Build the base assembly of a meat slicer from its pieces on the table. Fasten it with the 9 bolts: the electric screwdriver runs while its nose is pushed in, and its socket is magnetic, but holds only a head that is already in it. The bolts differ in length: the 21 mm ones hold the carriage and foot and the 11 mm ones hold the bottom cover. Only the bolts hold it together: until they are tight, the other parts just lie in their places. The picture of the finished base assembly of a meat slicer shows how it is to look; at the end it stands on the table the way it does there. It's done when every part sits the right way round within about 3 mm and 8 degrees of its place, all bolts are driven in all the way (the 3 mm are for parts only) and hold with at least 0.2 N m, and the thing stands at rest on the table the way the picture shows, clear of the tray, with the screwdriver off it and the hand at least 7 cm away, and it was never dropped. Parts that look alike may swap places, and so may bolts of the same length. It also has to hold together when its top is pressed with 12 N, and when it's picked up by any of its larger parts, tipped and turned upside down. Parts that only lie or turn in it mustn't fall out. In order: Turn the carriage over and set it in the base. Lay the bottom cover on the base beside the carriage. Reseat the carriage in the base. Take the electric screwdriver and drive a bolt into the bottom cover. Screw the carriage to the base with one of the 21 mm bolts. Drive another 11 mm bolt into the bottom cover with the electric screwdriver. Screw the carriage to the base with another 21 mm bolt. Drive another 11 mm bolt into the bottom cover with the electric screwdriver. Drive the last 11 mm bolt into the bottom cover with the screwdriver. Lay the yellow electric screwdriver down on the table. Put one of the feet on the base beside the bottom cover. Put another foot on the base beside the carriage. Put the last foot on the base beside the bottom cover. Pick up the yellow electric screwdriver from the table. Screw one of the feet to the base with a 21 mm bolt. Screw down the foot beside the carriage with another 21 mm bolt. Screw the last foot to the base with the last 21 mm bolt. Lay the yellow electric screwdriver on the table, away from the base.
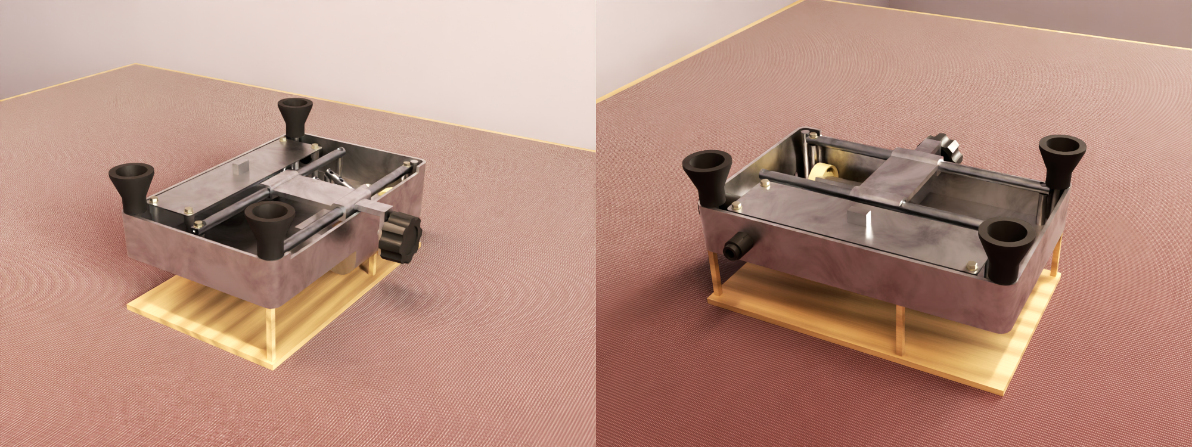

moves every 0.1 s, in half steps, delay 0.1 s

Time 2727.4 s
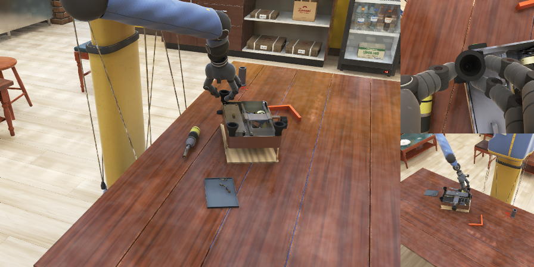C529 R523650600513587547598495481025t500476676i515531678m485516677e429541498

R502512518
R502508508500500498500
hold
hold
hold
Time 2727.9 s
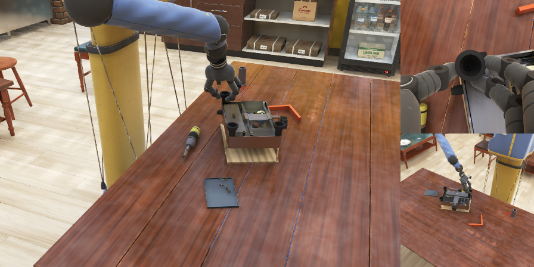C529 R524653604516588546598492481025t500476676i515531678m485516677e430544499

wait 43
R498500504
R498502504
R498504504
R500504504
hold
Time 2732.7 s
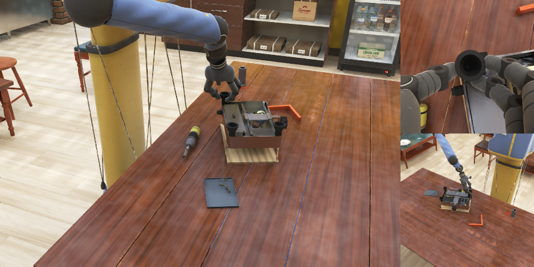C529 R523654604516587546598492481024t500477676i515531678m485516677e430545499

Rm500497499
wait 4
Rt500506498i500493498
Rt500502500i500498500m500499500
Rt500499500i500501500m500501500
Rt500498500i500502500m500503500
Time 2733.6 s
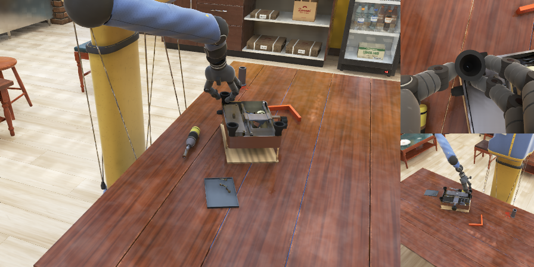C529 R523654604516587546598492481025t500476677i515532678m485516677e430545499

Rt500497500i500503500m500504500
Rt500496500i500504500m500505500
Rt500488500i500510500m500517500
Ri500507500m500517501
Ri500503500
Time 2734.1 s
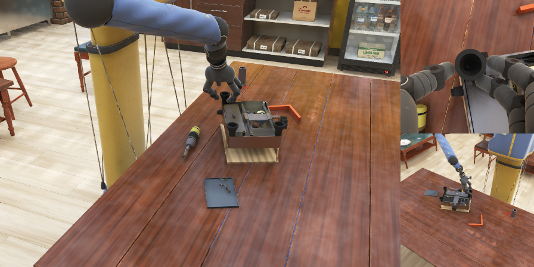C529 R523654605516588546598492481042t500468677i515539678m485527677e430545499

Ri500498500
Ri500496500
hold
hold
hold
Ri500499500
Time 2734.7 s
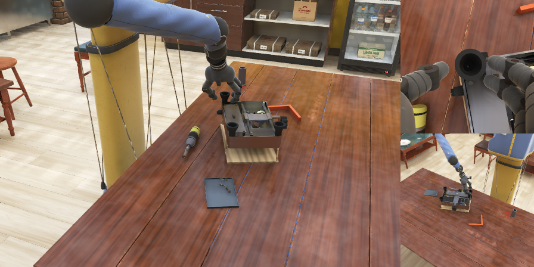C529 R523654605516588546598492481051t500462676i515537678m485536678e430545499

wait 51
R498484502
R498462500
R492448492498500500500
R486442480496500500500t500499500m500501500
R470450462488502504500t500498500i500501500m500502500e476452484
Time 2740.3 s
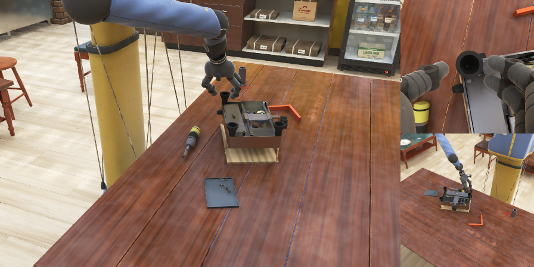C529 R523648604516588545598492481051t500462676i515537678m485536678e429542498

R450464450478502510500t500499500m500501500
R438488443472500512500t500498500i500502500m500503500
R435514441470500512500t500499500i500501500m500501500
R437538441470502512500t500497500i500502500m500503500
R440548445470502512500t500498500i500502500
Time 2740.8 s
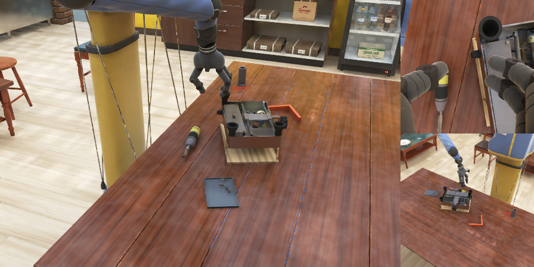C529 R510643589511596528598495481055t500461676i515538678m485538678e424533495

R446556452474500510500
R454560460476500508500e504514504
R460560468480500508500
R470554476484500506500
R476544484488500504500
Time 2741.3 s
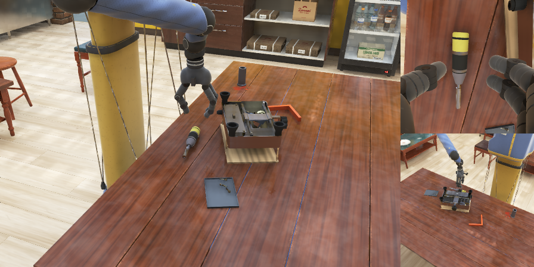C529 R496658576503600507598499481058t500459676i515540678m485540678e423536496

R482534488490500502500
R488520494
hold
R500498500
hold
